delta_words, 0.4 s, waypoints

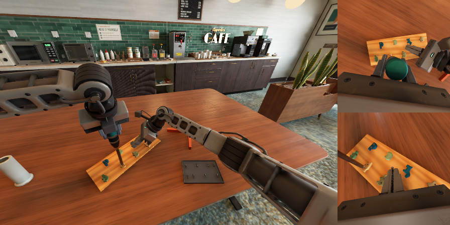R -160 407 398, -69 71 -13, -18 0 98, 2. L -191 261 306, -20 91 35, 86 -1 51, 33. Base. Head -10 31. Camera 445, 0 51 86, 100 0 0

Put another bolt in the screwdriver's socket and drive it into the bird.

R right 1 down 20 away 2 tipaway 0 open 2 L up 1 close 10 B500500500
